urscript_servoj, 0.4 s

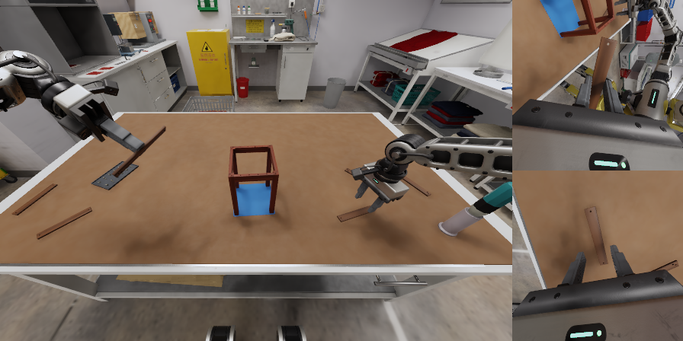R joints 96 60 -121 93 -88 64 -75, 444 -351 74, 0 0 -100, 95 30 0, 46. L joints 102 66 -100 85 -31 89 -15, 417 252 311, -24 -77 -59, -45 -45 77, 22. Torso joints 409. Base. Head 0 44. Camera 122 0 526, 72 0 -70, 0 -100 0
servoj([1.6769, 1.0431, -2.1195, 1.6233, -1.5367, 1.1147, -1.3149]) # right
rq_move(148) # right
servoj([1.7751, 1.1498, -1.7487, 1.4839, -0.5472, 1.5579, -0.2685]) # left
rq_move(204) # left
set_torso([0.409])
set_base([0.000, 0.000, 0.0000])
set_head([-0.0011, 0.7696])

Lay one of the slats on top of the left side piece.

servoj([1.8325, 1.0267, -1.7769, 1.6195, -0.7250, 1.3373, 0.0528]) # left
rq_move(210) # left
